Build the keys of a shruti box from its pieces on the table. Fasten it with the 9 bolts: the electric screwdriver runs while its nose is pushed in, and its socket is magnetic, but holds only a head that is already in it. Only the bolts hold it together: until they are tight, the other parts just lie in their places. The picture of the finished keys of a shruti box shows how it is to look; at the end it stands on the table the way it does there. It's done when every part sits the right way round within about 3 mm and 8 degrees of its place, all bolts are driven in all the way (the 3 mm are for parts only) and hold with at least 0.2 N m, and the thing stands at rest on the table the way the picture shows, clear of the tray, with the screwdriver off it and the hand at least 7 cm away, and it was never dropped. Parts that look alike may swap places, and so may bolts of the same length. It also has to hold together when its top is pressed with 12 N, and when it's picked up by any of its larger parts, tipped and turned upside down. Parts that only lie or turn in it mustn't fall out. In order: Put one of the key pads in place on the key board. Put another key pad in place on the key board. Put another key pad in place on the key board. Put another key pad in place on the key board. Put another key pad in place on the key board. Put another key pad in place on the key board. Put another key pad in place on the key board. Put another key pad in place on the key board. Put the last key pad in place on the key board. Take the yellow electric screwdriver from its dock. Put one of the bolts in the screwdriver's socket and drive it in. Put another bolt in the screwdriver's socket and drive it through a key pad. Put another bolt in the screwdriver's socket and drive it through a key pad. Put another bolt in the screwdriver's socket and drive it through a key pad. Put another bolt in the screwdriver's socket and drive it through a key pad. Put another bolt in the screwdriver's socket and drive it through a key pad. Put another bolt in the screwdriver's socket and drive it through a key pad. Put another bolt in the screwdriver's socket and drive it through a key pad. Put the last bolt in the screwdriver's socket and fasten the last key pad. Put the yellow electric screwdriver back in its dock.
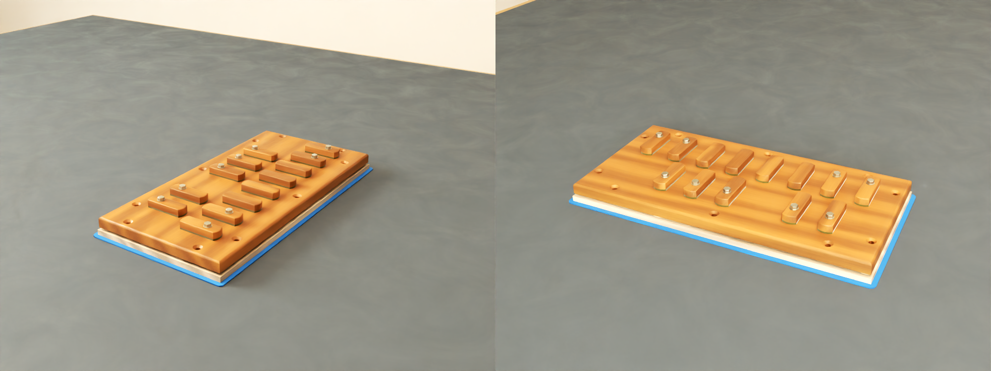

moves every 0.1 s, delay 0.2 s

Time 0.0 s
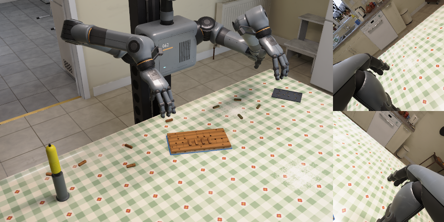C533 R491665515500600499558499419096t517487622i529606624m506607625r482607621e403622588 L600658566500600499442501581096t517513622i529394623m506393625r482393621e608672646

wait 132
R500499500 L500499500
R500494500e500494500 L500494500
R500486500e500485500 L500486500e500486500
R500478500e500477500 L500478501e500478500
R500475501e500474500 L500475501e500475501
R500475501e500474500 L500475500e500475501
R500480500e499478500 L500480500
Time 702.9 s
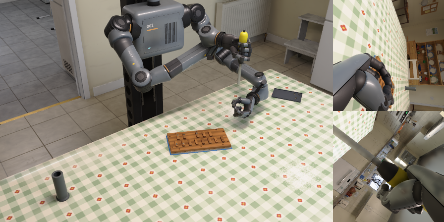C533 R576641565519501402598501519000t538558605i524537571m506536570r488532564e470680591 L569711580407476472488449585000t517458607i524448608m506456569r487459561e577699696

Ri499507486m502510487r501512490
Ri499508486m502510487r501512490 Lt501498499
Ri499508486m502510487r501512490
Ri499508486m502510487r501512490
Ri499508486m502510487r501512490
Ri499508486m502510487r501512490
Ri499508486m502510487r501512490
Ri499508486m502510487r501512490
Ri499508486m502510487r501512490
Ri499508486m502510487r501512490
Ri499508486m502510487r501511490
Ri499508486m502510487r501511490
Ri499508486m502510487r501512490
Ri499508486m502510487r501512490
Ri499508486m502510487r501512490
Ri499508486m502510487r501512490
Ri499508486m502510487r501512490
Ri499508486m502510487r501512490
Ri499508486m502510487r501512490
Ri499508486m502510487r501512490
Ri499508486m502510488r501512490
Ri499508486m502510488r501512490
Ri499508486m502510487r501512490
R497505499502503500500i499508486m502510487r501512490
R491516497504508499500i499508486m502510487r501512490e497502499
R487525495505513498500i499508486m502510487r501512490e496502498
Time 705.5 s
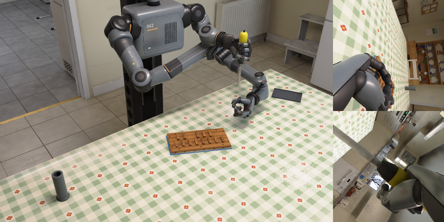C533 R576641565517502401599501517000t538558605i524537571m506536570r488532564e470681592 L569711580407476472488449585000t517459607i524449608m506456569r487459561e577699696

R484528492506515498500i499508486m502510487r501512490
R484530492506516497500i499508486m502510487r501512490e499507506
R483532494506517497500i499508486m502510487r501512490e499503502
R485529495505515497500i499508486m502510487r501512490
R489524495504511498500i499507486m502510487r501512490
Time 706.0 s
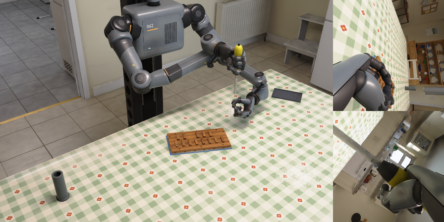C533 R567657561490511401599496490000t538558605i524537571m506536570r488532564e468683592 L569711580407476472488449585000t517459607i524449608m506456569r487459561e577699696

R493519497503507498500i499508486m502510487r501512490
R496513499i499508486m502510487r501512490
R498507499501501500500i499508486m502510487r501512491
Ri499508486m502510487r501512491
Ri499507486m502510487r501512490 Lt502498499
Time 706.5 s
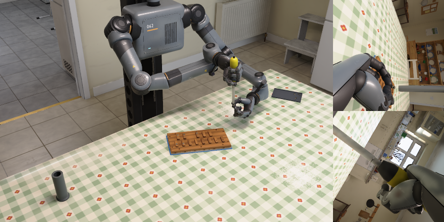C533 R563667559480515403597494479000t538558605i524537571m506536570r488532564e468686594 L569711580407476472488449585000t517459607i524449608m506456569r487459561e577699696

R500499501i499507486m502510487r501511490
Ri499507486m502510487r501511490
Ri499508486m502510487r501511490
Ri499508486m502510487r501512490
Ri499508486m502510487r501512490
Ri499508486m502510487r501512490
Ri499508486m502510487r501512490
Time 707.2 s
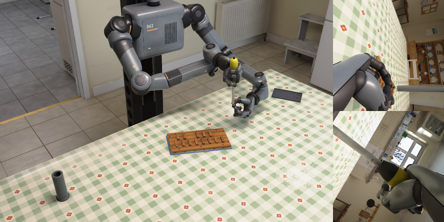C533 R563667559479515403597494478000t538558605i524537571m506536570r488532564e468686595 L569711580407476472488449585000t518459607i524449608m506456569r487459561e577699696

Ri499508486m502510487r501512490
Ri499508486m502510487r501512490
Ri499508486m502510487r501512490
Ri499508486m502510487r501512490
Ri499508486m502510487r501512490
Ri499508486m502510487r501512490
Ri499508486m502510487r501512490
Ri499508486m502510487r501512490
Ri499508486m502510487r501512490
R500499500i499508486m502510487r501512490
R502500500i499508486m502510487r501512490
R502500500i499508486m502510487r501512490
R501500500i499507486m502510487r501512490
R500500500i499507486m502510487r501512490
Ri499508486m502510487r501512490
Ri499508486m502510487r501512490
R500500501i499508486m502510487r501512490
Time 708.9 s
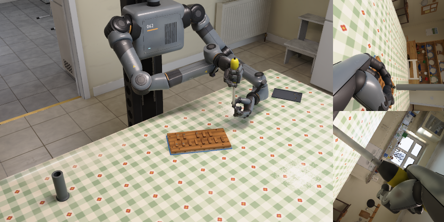C533 R564668559479515403597494478000t538558605i524537571m506536570r488532564e468686595 L569711580407476472488449585000t518459607i524449608m506456569r487459561e577699696

Ri499508486m502510487r501512490
Ri499508486m502510487r501512490
R499499500i499508486m502510487r501512490
Ri499508486m502510487r501512490 L499499500
Ri499508486m502510487r501512490
Ri499508486m502510487r501512490
Ri499508486m502510487r501512490
Ri499508486m502510487r501512490
Ri499508486m502510487r501512490
Ri499508486m502510487r501512490
Ri499508486m502510487r501512490
Ri499508486m502510487r501512490
Ri499508486m502510487r501512490
Ri499508486m502510487r501512490
Ri499507486m502510487r501512490
Ri499507486m502510487r501512490
R500500501i499508486m502510487r501512490
Ri499508486m502510487r501512490
R500500501i499508486m502510487r501512490
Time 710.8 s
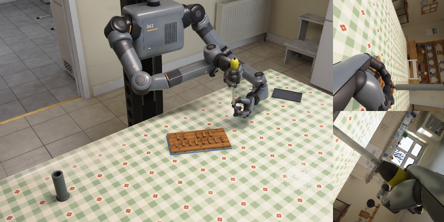C533 R564668559479515403597494478000t538558605i524536571m506536570r488532564e468686595 L569710580407476472488449585000t518459607i524449608m506456569r487459561e577699696

Ri499508486m502510487r501512490
R500500501i499508486m502510487r501512490
R501500501i499508486m502510487r501512490
R501501501i499508486m502510487r501512490
R502500501500500500500i499508486m502510487r501512490
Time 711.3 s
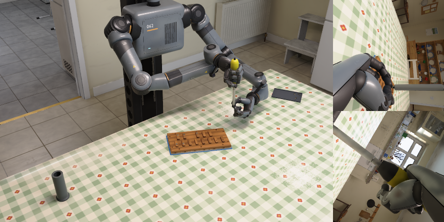C533 R564668559479515403597494478000t538558605i524537571m506536570r488532564e468686595 L569711580407476472488449585000t518459607i524449608m506456569r487459561e577699696

R503499502499500501500i499508486m502510487r501512490
R505497504498500503500i499508486m502510487r501512490
R508496506497500506500i499508486m502510487r501512490
R510496506496500507500i499508486m502510487r501512490
R510496507496500507500i499508486m502510487r501512490
